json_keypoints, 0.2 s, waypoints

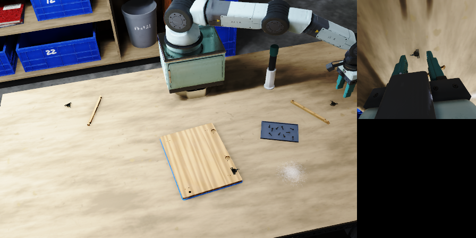R 286 583 80, -1 -1 -100, 100 8 -1, 46. Camera 1352 -247 1173, -70 9 -71, 18 98 -6
{"arm": {"points": [286.3, 583.4, 200.0, 253.0, 580.2, 80.2, 318.4, 585.2, 79.8]}}

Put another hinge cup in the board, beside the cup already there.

{"arm": {"points": [283.6, 587.4, 192.7, 250.3, 584.5, 72.9, 315.7, 589.6, 72.6]}}
